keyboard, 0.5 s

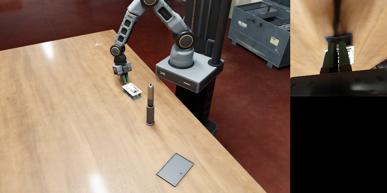R -121 882 1294, 19 95 -26, 81 0 59, 6. Base. Camera 934, 0 61 79, 100 0 0

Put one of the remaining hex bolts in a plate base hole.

> a1 f3 x1
